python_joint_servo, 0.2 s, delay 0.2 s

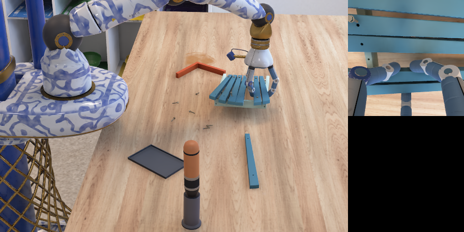R joints -16 65 14 55 -22 66 -22, 627 208 59, -2 -13 -99, 57 81 -12, 36, tips 0 -19 144, 18 5 144, -35 21 147. Torso joints 521. Base. Camera 485 -1508 903, -6 87 -48, 100 7 0
arm.servo_j([-0.287, 1.138, 0.253, 0.954, -0.379, 1.160, -0.390])
arm.gripper.move(0.036)
arm.move_thumb(0.000, -0.019, 0.144)
arm.move_index(0.018, 0.005, 0.144)
arm.move_middle(-0.035, 0.021, 0.147)
torso.move(0.521)
base.move(0.000, 0.000, 0.000)

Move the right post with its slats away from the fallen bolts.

arm.servo_j([-0.267, 1.132, 0.263, 0.977, -0.368, 1.135, -0.399])
arm.gripper.move(0.021)
arm.move_thumb(0.000, -0.012, 0.141)
arm.move_index(0.003, 0.011, 0.138)
arm.move_middle(-0.012, 0.004, 0.139)
